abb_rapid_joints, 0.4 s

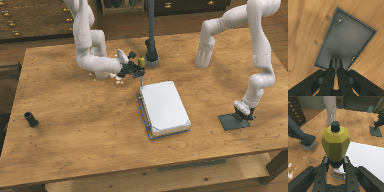R joints -11 22 -8 131 -52 67 -28, 270 -115 220, -29 77 -57, 94 34 0, 32. L joints -10 43 -2 101 5 37 66, 522 407 30, -2 3 -100, -88 -48 0, 2. Camera 1148 -214 1131, -61 8 -79, 14 99 0
T_ROB_R: MoveAbsJ [-11.1,22.3,-8.1,131.1,-51.7,67.0,-28.2], vmax, fine, tool0;
T_ROB_R: g_MoveTo 32.3;
T_ROB_L: MoveAbsJ [-9.9,43.2,-2.0,101.0,5.1,36.7,65.9], vmax, fine, tool0;
T_ROB_L: g_MoveTo 1.7;

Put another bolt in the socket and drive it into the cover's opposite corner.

T_ROB_R: MoveAbsJ [-11.1,22.9,-8.1,131.2,-51.8,66.5,-27.6], vmax, fine, tool0;
T_ROB_R: g_MoveTo 0.1;
T_ROB_L: g_MoveTo 0.0;
